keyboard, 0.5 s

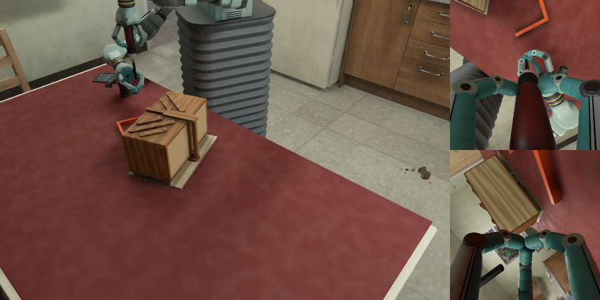R -368 724 1349, 56 31 -77, 61 47 63, 2, tips 0 -9 133, 8 5 134, -7 5 133. L -361 542 1363, -2 100 -2, -85 -3 -52, 27, tips 0 26 132, 17 -8 131, -17 -8 131. Base. Camera 835, 0 61 79, 100 1 0

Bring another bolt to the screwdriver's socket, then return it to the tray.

R> x2 L> x15 index -1 -1 0
